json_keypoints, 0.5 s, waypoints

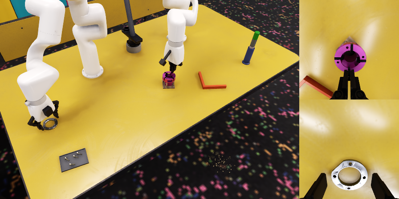R 303 -675 786, 0 0 -100, -37 93 0, 82. L 404 0 874, 0 0 -100, -98 -21 0, 4. Camera 1148 -681 1674, -56 40 -73, 57 82 1
{"right": {"points": [303.6, -675.0, 906.3, 322.5, -722.3, 786.2, 284.5, -627.1, 786.4]}, "left": {"points": [403.7, 0.2, 994.2, 391.7, -2.6, 874.2, 415.4, 2.5, 874.2]}}

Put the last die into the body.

{"right": {"points": [303.6, -675.2, 902.3, 322.7, -722.1, 782.1, 284.2, -627.2, 782.5]}, "left": {"points": [403.6, 0.1, 993.6, 393.7, -2.4, 873.6, 413.3, 1.9, 873.5]}}
